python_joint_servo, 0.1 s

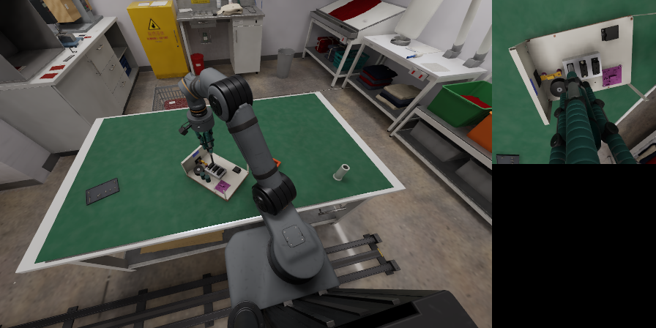R joints -8 -19 34 81 -23 78 21, 581 208 181, -1 -1 -100, -26 -97 2, 30. Torso joints 705. Base. Camera 12 153 771, 58 -13 -80, -22 -98 0
arm.servo_j([-0.146, -0.330, 0.589, 1.414, -0.398, 1.358, 0.358])
arm.gripper.move(0.030)
torso.move(0.705)
base.move(0.000, 0.000, 0.000)

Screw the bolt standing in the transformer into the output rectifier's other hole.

arm.gripper.move(0.001)
